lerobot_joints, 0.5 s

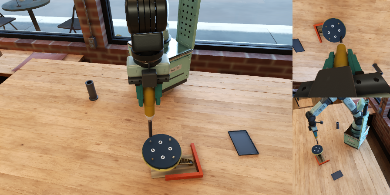R joints -40 28 19 95 -10 58 1, 294 366 322, 0 -1 -100, 87 -49 0, 35. Camera 496 680 667, -39 -63 -67, -83 55 -4
{"j1.pos": -39.6, "j2.pos": 28.4, "j3.pos": 18.8, "j4.pos": 95.1, "j5.pos": -10.3, "j6.pos": 58.4, "j7.pos": 1.2, "grip.pos": 37}

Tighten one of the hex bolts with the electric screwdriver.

{"j1.pos": -42.1, "j2.pos": 29.9, "j3.pos": 19.0, "j4.pos": 90.5, "j5.pos": -10.5, "j6.pos": 61.6, "j7.pos": 3.3, "grip.pos": 0}
